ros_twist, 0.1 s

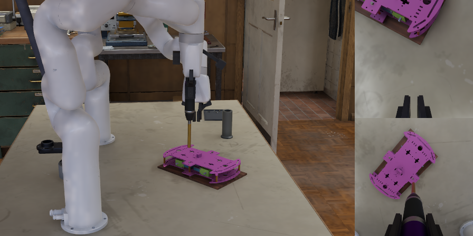R 377 -49 295, -2 0 -100, -7 -100 0, 31. L 432 246 118, -4 -32 -95, -95 30 -6, 9. Camera 208 -1636 709, 8 95 -30, 100 -8 0

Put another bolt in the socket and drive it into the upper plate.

right_twist: {linear: {x: 0.000, y: 0.000, z: 0.000}, angular: {x: 0.00, y: 0.00, z: 0.00}}
right_gripper: {position: 0.019}
left_twist: {linear: {x: 0.078, y: 0.203, z: -0.016}, angular: {x: 0.33, y: -0.15, z: -0.12}}
left_gripper: {position: 0.009}
